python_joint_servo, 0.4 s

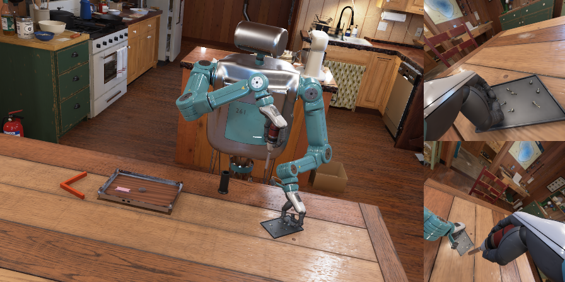R joints 84 3 -59 100 61 -92 30, 431 97 347, -1 -3 -100, 59 81 -3, 25, tips 15 24 124, 24 65 125, 7 64 125. L joints 7 24 -32 110 -18 -80 100, 442 231 -1, 28 -19 -94, -57 -82 0, 2, tips 18 -34 106, 18 -60 108, 6 -43 74. Torso joints 318. Base. Camera 1667 -1 911, -89 -9 -44, -16 98 12
right.servo_j([1.459, 0.052, -1.025, 1.744, 1.062, -1.608, 0.527])
right.gripper.move(0.025)
right.move_thumb(0.015, 0.024, 0.124)
right.move_index(0.024, 0.065, 0.125)
right.move_middle(0.007, 0.064, 0.125)
left.servo_j([0.115, 0.414, -0.550, 1.912, -0.313, -1.395, 1.742])
left.gripper.move(0.002)
left.move_thumb(0.018, -0.034, 0.106)
left.move_index(0.018, -0.060, 0.108)
left.move_middle(0.006, -0.043, 0.074)
torso.move(0.318)
base.move(0.000, 0.000, 0.000)

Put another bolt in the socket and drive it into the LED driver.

right.servo_j([1.462, 0.050, -1.024, 1.741, 1.064, -1.610, 0.527])
right.gripper.move(0.010)
right.move_thumb(0.019, 0.059, 0.111)
right.move_index(0.022, 0.049, 0.120)
right.move_middle(0.006, 0.049, 0.119)
left.servo_j([0.115, 0.413, -0.551, 1.902, -0.313, -1.387, 1.744])
left.gripper.move(0.000)
left.move_thumb(0.018, -0.038, 0.106)
left.move_index(0.019, -0.053, 0.108)
left.move_middle(0.006, -0.043, 0.073)
